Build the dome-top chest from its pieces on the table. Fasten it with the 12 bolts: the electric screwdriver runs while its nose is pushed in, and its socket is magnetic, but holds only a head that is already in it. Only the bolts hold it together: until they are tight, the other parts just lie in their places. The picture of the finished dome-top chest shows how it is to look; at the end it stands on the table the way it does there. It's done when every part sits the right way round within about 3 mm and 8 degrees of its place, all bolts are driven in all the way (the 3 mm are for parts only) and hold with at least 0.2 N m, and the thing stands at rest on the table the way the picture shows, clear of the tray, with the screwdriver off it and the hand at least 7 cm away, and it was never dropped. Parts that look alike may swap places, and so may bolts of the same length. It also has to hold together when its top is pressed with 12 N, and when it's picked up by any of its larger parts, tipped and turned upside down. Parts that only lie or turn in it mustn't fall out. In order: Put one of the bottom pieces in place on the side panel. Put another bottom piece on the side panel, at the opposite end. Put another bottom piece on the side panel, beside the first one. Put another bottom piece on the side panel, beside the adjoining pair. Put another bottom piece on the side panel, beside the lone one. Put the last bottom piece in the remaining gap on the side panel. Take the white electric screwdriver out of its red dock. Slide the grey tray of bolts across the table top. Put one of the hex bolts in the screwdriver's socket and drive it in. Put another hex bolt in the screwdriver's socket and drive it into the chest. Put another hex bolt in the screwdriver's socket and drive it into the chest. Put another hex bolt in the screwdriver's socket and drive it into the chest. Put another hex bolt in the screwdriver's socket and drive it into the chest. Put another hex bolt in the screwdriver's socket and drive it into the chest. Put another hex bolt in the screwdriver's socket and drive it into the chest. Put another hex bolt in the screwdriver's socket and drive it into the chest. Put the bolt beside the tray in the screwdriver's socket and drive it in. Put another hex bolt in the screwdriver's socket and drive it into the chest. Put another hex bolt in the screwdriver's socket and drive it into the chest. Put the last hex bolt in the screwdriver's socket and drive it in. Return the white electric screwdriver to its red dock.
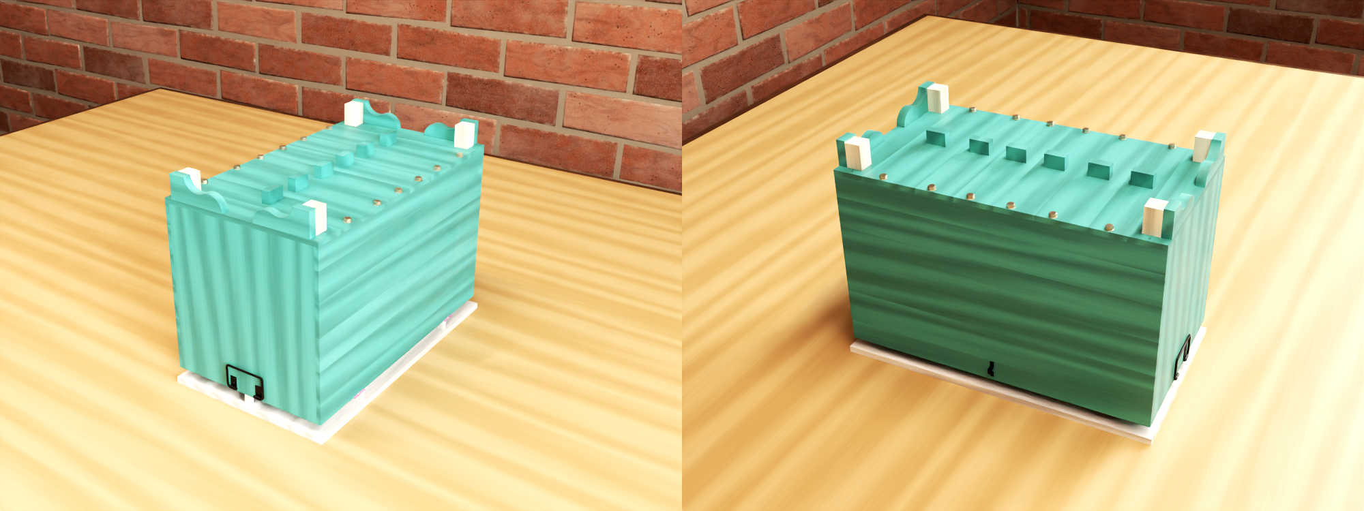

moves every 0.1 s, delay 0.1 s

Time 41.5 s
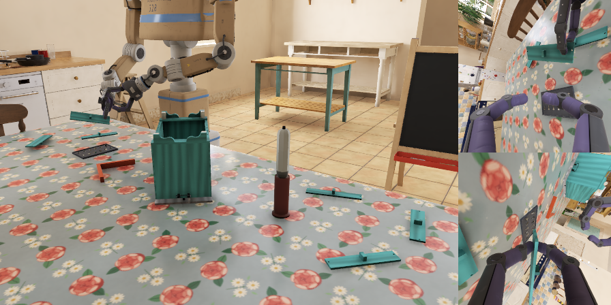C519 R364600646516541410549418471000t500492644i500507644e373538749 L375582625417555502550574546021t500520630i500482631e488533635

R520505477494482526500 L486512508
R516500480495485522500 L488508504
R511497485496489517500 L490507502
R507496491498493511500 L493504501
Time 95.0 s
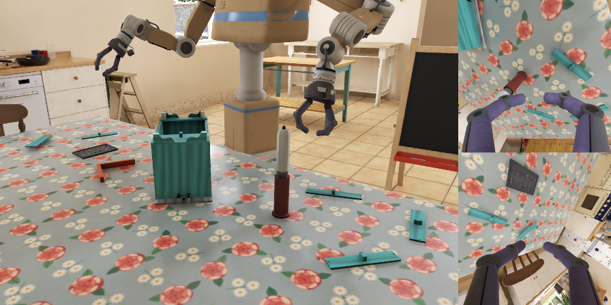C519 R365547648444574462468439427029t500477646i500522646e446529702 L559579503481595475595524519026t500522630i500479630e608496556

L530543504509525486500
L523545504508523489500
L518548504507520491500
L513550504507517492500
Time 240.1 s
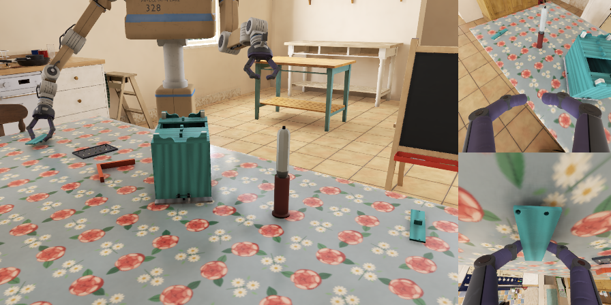C519 R294614635501579439600499500035t500474646i500525646e313521716 L527552586505570429401493486017t500517629i500484629e497525688

R505470501493500494500 L491516501486525489500
R511466501489501489500 L488512504484526487500
R520464500486500484500 L485508507483526485500
R527465498485499481500 L483504509482525485500
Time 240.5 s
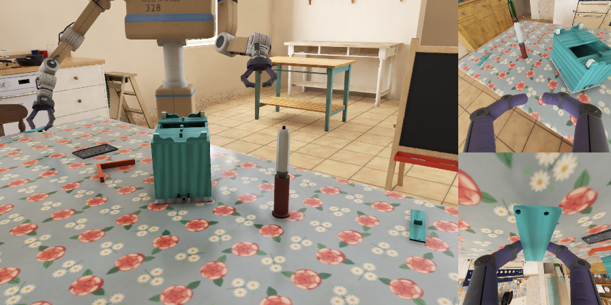C519 R298601634510570430599485499035t500474646i500525646e308519727 L522557586490556418403512520021t500520630i500482630e496527692

R534467496485498480500 L481502510481524484500
R537471494486498481500 L481500510481523483500
R538474493487497482500 L480499511481521482500
R540476493489495482500 L480498512480521482500
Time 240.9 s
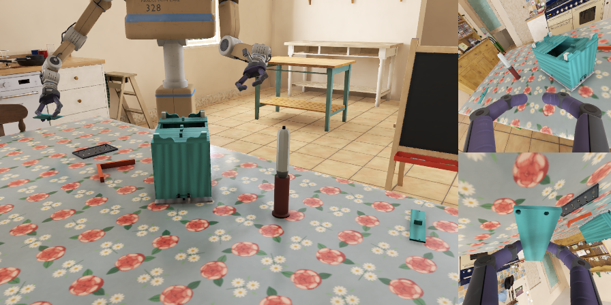C519 R313589632528551419592460507035t500474646i500525646e310520733 L513557589474538411420543542021t500520630i500482631e501530698

R541477494491494482500 L478496512479520481500
R542479493492494483500 L478495513479518481500
R543479493494494483500 L476494514478518480500
R542480494496493484500 L476492515478517480500
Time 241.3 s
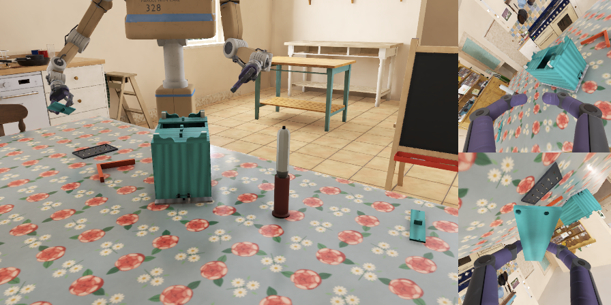C519 R330580629545533417578441519035t500474646i500525646e313523732 L503555594459522412449575542021t500520630i500482631e506532703

R541481495498493484500t500522492 L475491515478516480500
R541482493499492484500 L474491514478515480500
R542482492501492485500 L473491514478514480500
R543483492503491485500 L472490515477514479500
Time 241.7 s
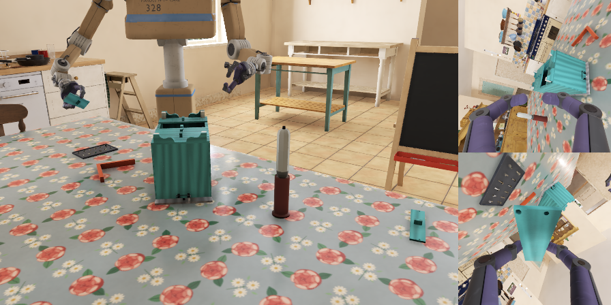C519 R344574627558522422563427526035t500474646i500525646e315525729 L494552598447511416477594527021t500520630i500482631e508533705

R544482494504491485500 L470489516477514479500
R542484495506491486500 L470488515477513480500
R542483494507491486500 L468487516476513480500
R542482493509491486500 L467487517476513480500
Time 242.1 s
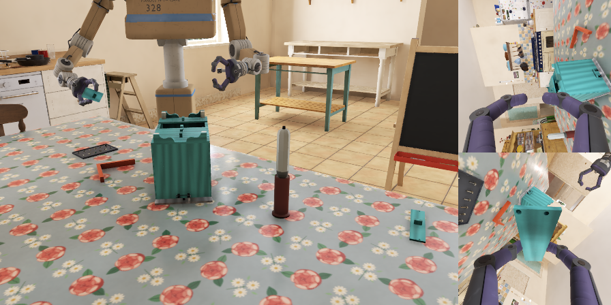C519 R364567624572514432541413526035t500474646i500525646e320527721 L479547605433503426513599492021t500520630i500482631e510533707

R542481493510491486500 L466487517475513480500
R541481493511491487500 L464487516475512481500
R541482493513491487500 L461487516475512482500
R542482493514491487500 L457488516474512483500
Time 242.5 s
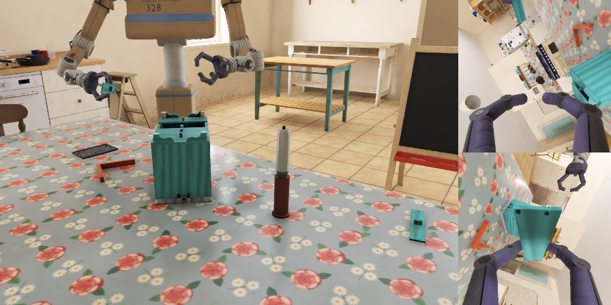C519 R379561621581509442523404517035t500474646i500525646e324528714 L465543611423500437533586460021t500520630i500482631e511533708

R543482493515491487500 L453489515473513483500e491498490
R543482493516491487500 L450490513473512485500
R543481492517491486500 L448492509473512487500
R541481491518491486500 L450496504475510490500
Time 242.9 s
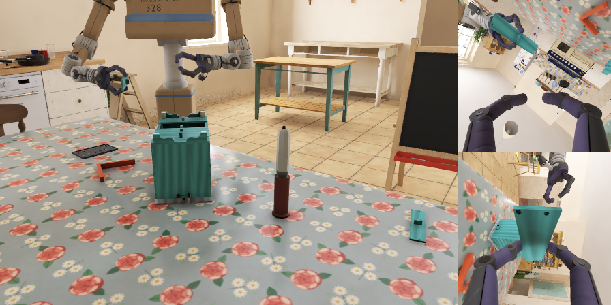C519 R397554618589505454504400496035t500474646i500525646e331528704 L445539616413498451540556427021t500520630i500482631e507533705

R540480491519491486500 L457501499480508492500
R537480491518492488500 L469504497488504495500
R531482493516493490500 L478504496494502498500
R521485496512495492500 L483504496
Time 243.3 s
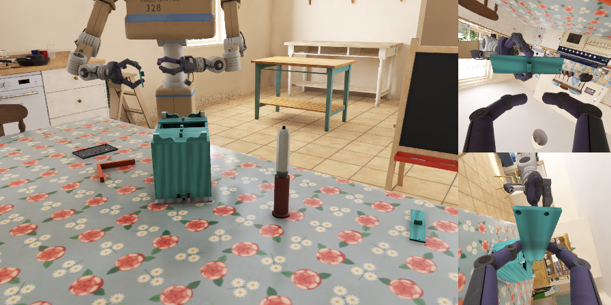C519 R414546614594498466486406468035t500474646i500525646e342523688 L428540615408496460536532413021t500520630i500482631e502529695

R512489499507497495500 L487502497
R505494500503499498500
R501497502
hold
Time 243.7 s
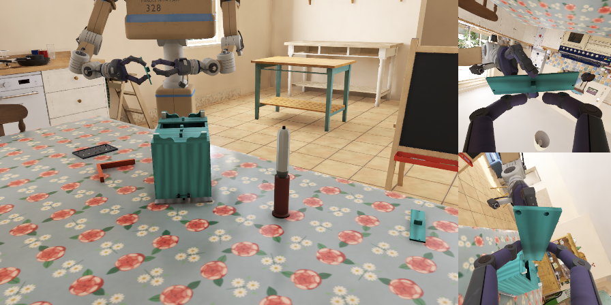C519 R417544613595496468483409461035t500474646i500525646e344521685 L424541614408496461536532412021t500520630i500482631e500528693

hold
hold
hold
hold
Ri500469487
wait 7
L499498501
L496499500
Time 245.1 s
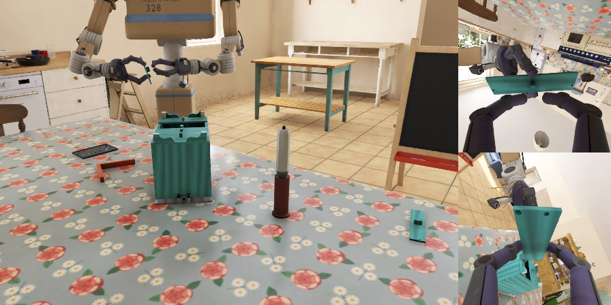C519 R417544613595496468483409461035t500474646i500525646e344521686 L424541614408496460536532412021t500520630i500482631e500528693

L493500500500501501500
L492501499
L492501499501501501500
L492501499
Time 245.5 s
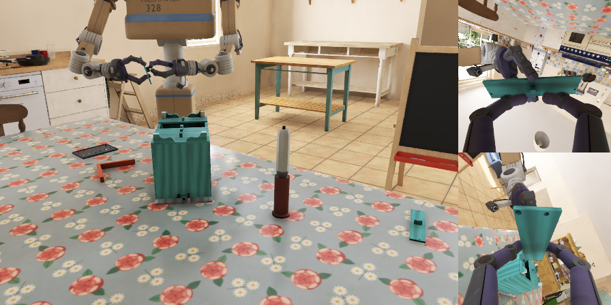C519 R417544613595496468483409461035t500474646i500525646e344521686 L422542613408495461535532412021t500520630i500482631e499527691

L492500500500501501500
L495499500
hold
hold
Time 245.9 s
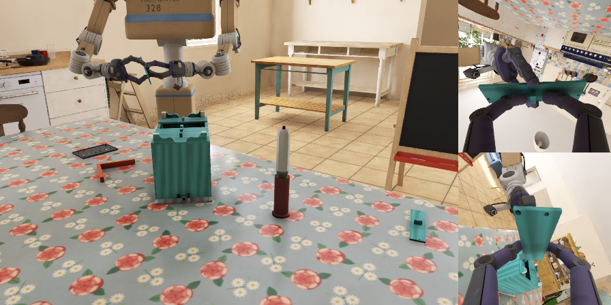C519 R417544613595496468483409461035t500474646i500525646e344521686 L419543612408494462534533412021t500520630i500481631e497525688

Lt500495500i500505500
hold
Lt500495500i500505500
Lt500497500i500505500
Lt500497500i500505500
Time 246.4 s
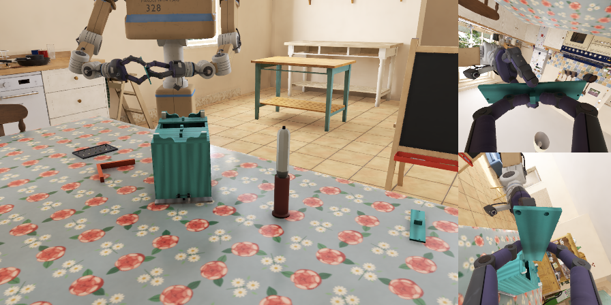C519 R417544613595496468483409461035t500474646i500525646e344521686 L419543612408494462534533412012t500514630i500486630e497525688

Lt500497500i500499500
Lt500497500i500499500
Lt500496500
Lt500496500
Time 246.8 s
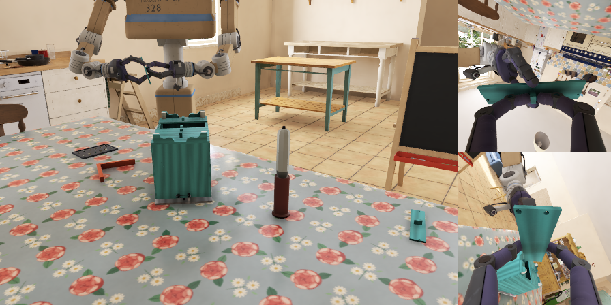C519 R417544613595496468483409461035t500474646i500525646e344521686 L419543612408494462534533412007t500510630i500487630e497525688

Lt500496500
Lt500501500i500501500
Lt500500499i500505498
Lt500498497i500508496
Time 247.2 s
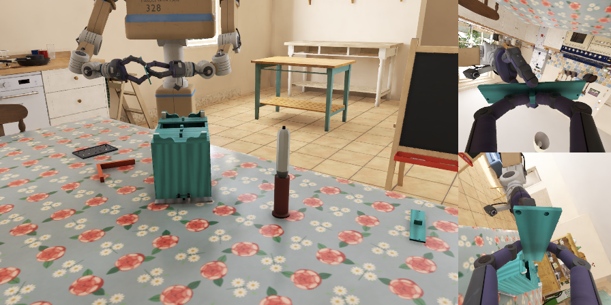C519 R417544613595496468483409461035t500474646i500525646e344521686 L419543612408494462534533412006t500509630i500487631e497525688

Lt500496497i500508496
hold
Lt500496498
Li500507497
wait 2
Rt500514496i500480494
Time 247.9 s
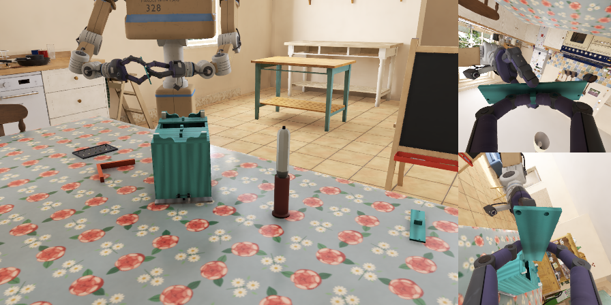C519 R417544613595496468483409461035t500474646i500526646e344521685 L419543612408494462534533412003t500508629i500488630e497525688

Rt500502499i500496499
Rt500498500i500502500
Rt500496500i500504500
Rt500493500i500508500
Rt500489500i500511500
Rt500492500i500508500
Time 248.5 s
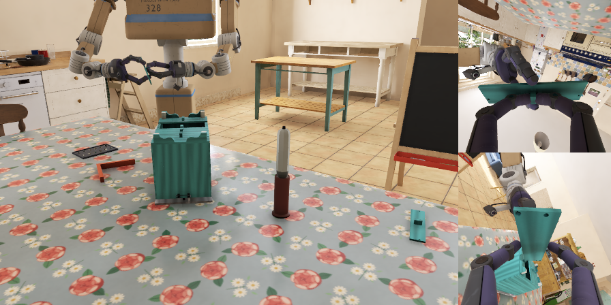C519 R417544613595496468483409461051t500466646i500533647e344521686 L419543612408494462534533412003t500508629i500488630e497525688

Rt500496500i500504500
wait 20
Li500507496
R499498502 L502498502
R492498505 L510496505
R484499507 L519494507502499499500
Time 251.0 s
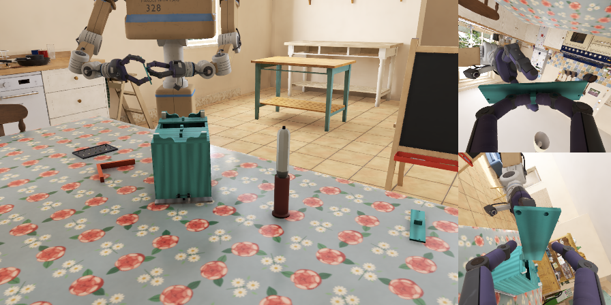C519 R416544613595496468483409461058t500462646i500537647e343522686 L420542613408494462534533412003t500508629i500488630e498525689

R477499509499502502500 L531495507505495498500
R472499508497506505500e488512524 L539498504509491497500
R463503505495513511500 L546503499513487497500e509514530
R456505499493518514500 L549507494516483497500
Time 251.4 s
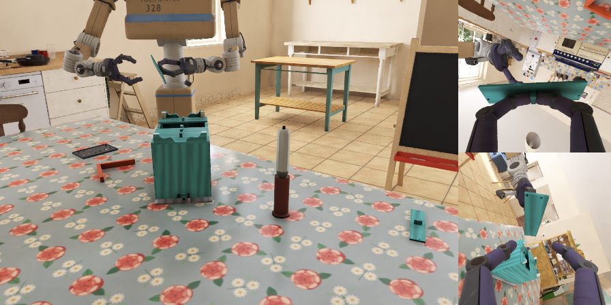C519 R404545615592502460487407466058t500462646i500537647e338527697 L435542613412503452545542421003t500508629i500489630e503532701

R451505494494522516500 L547511488519480497500
R451504491498523515500 L543513484521479498500
R450505490502524516500 L539512481522478498500
R451505488506524516500 L535510480523477497500
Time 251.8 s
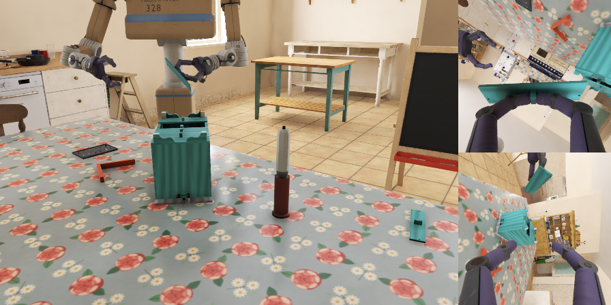C519 R386548612576517437498404472058t500462646i500537647e334531709 L452548608427520435563557447003t500508629i500489630e504534708

R454504487510523517500 L531508480523477497500
R457502486514523517500 L527506479523478496500
R461499485517522518500 L523503477524477495500e483492478
R466497484519521518500 L519498476523477494500
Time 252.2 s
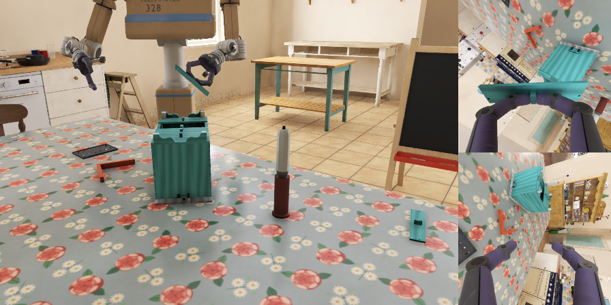C519 R366550606546543422510410457058t500462646i500537647e331532715 L465552599450546426576564489003t500508629i500489630e501534707

R472496484519518518500 L514493476522478494500
R477494484518516517500 L510489476520480493500
R486492487515512514500 L504486480515484494500
R494491492511508510500 L500485486510489495500
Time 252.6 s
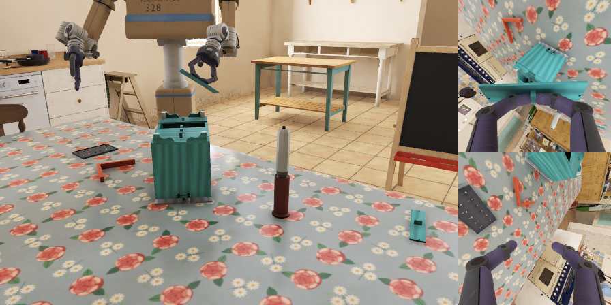C519 R354550599514568428516427433058t500462646i500537647e331527702 L472550589476570432578556530003t500508629i500489630e495529695

R500493497506504506500 L499490494
L500494500501498499500
hold
hold
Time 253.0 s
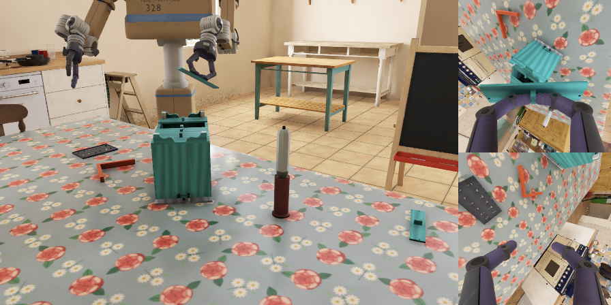C519 R353548598505574433518433427058t500462646i500537647e335524693 L472548586483574435577551539003t500508629i500489630e495524688

hold
hold
B504506492
B511519477
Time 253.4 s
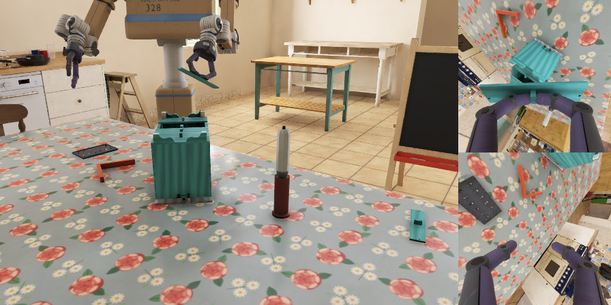C519 R352548598505574433517433427058t500462646i500537647e336524693 L471548586483574435577551538003t500508629i500489630e495524687

B520532460
B525539450
B526540450
B521533459
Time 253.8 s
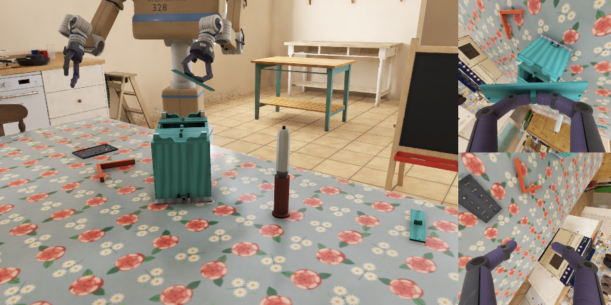C519 R351548598497574433509434426058t500462646i500537647e343523694 L468548573475574438580551530003t500508629i500489630e501524674

B513520475
B506512485
B507518480
L500498502 B513532465
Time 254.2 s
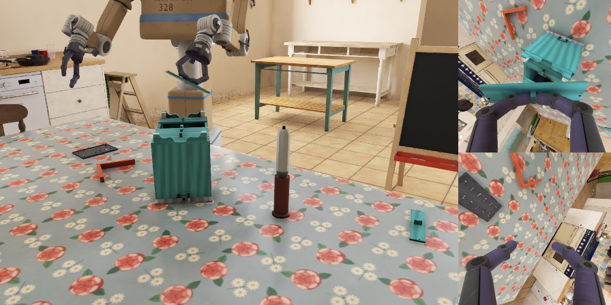C519 R349548600493574433504433425058t500462646i500537647e349524696 L463548567471574440583551524003t500508629i500489630e505524663

B518542453
B519544450
B516537458
B510525472
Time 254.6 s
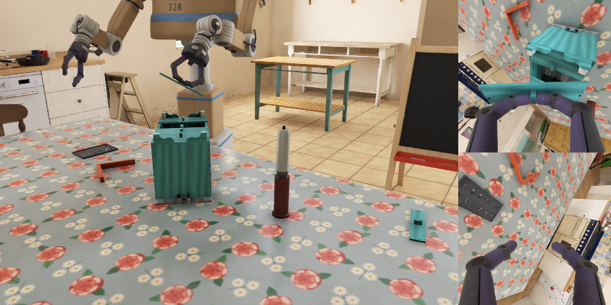C519 R351548602484574435495434425058t500462646i500537647e360523698 L460548554464574444585552513003t500508629i500489630e512524647

B505514484
B504516482
B507529469
B510542455
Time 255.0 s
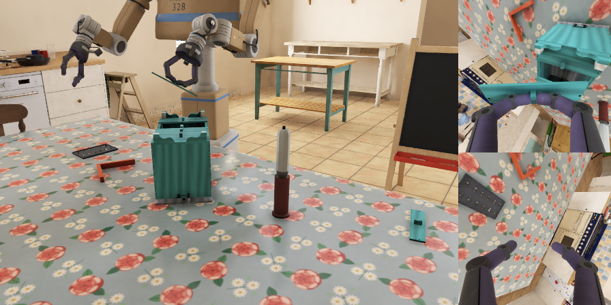C519 R348548607480574436488433426058t500462646i500537647e369524701 L453547551460574446586551506003t500508629i500489630e515524635

B511546451
B509541456
B506529468
B503515483
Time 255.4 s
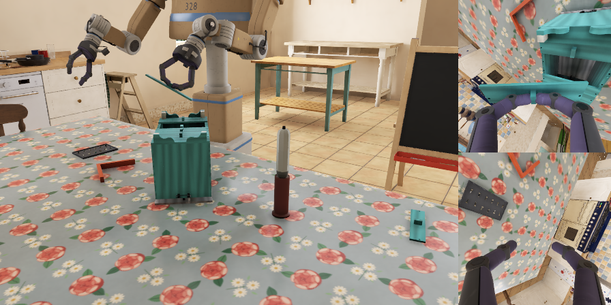C519 R353548610472574439481434428058t500462646i500537647e381524702 L452548543454574452586552497003t500508629i500489630e519524623

B502515484
B501527472
B502542457
B503548450
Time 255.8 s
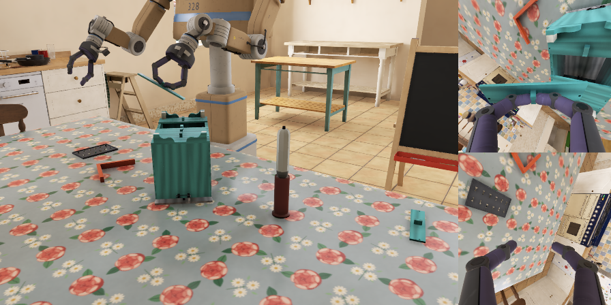C519 R352549616469574441475433430058t500462646i500537647e388524704 L446547542451574455586551491003t500508629i500489630e522524616

R506496497 B503545453
B502533466
B500516483
hold
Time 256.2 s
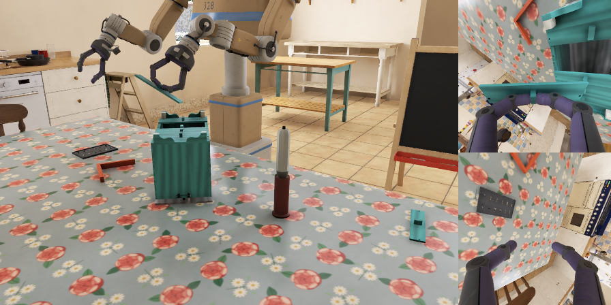C519 R360548620461574445468434432058t500462646i500537647e405523706 L445548536445574461584552482003t500508629i500489630e526524602

hold
hold
hold
hold
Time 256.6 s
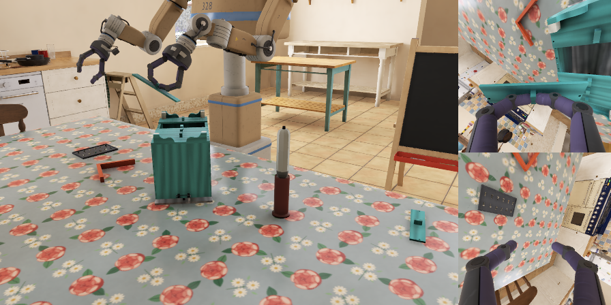C519 R359548622462574445467433433058t500462646i500537647e406524707 L443548538446574461584551481003t500508629i500489630e526524601

hold
hold
hold
hold
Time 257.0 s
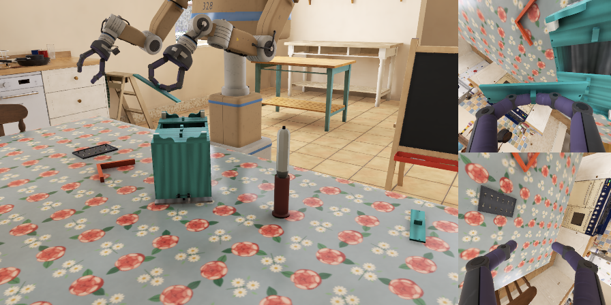C519 R359548622462574445468434433058t500462646i500537647e406524706 L443548538446574461584551481003t500508629i500489630e526524601

hold
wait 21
L503503501501498497500
L505510501502496492500
L513519502503493486500
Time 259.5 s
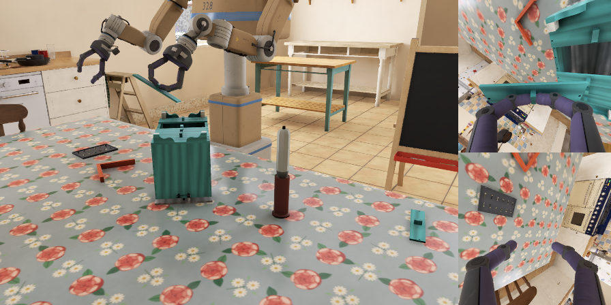C519 R359548622462574445468434433058t500462646i500537647e406524707 L444549538449576461586549483003t500508629i500489630e526523600

L522526503504491481500
L530529505504489478500
L533531505504489476500
L527528505504490478500
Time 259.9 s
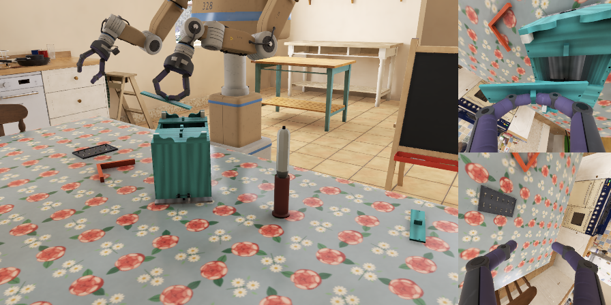C519 R359548622462574445468434433058t500462646i500537647e406524707 L453561539476589460597525497003t500508629i500489630e526521595

L520525505504491481500
L512520504503493487500
L507517502
L503510501
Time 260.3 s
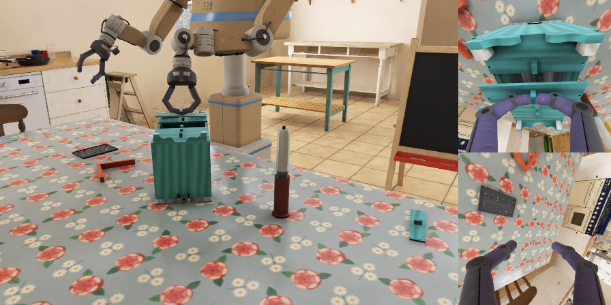C519 R359548622462574445468434433058t500462646i500537647e406524707 L461571541501593463600503509003t500508629i500489630e522517593

L502504501
hold
hold
hold
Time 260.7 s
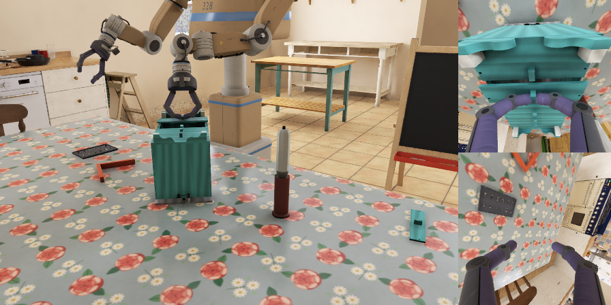C519 R359548622462574445468434433058t500462646i500537647e406524707 L461574541502593464600501509003t500508629i500489630e521517593

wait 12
Li500506497
L501499500
L502501500t500497498
L502501501i500505498
L502502501
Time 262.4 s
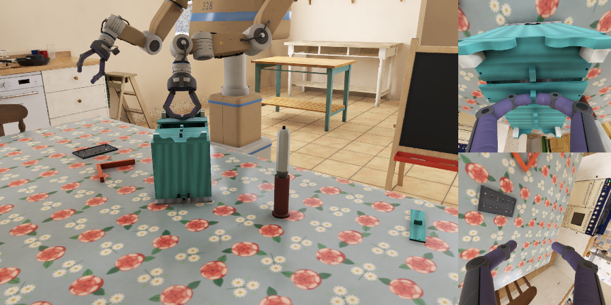C519 R359548622462574445468434433058t500462646i500537647e406524707 L461574540502593464600501509003t500508629i500489630e521516593

hold
Lt500497499
hold
hold
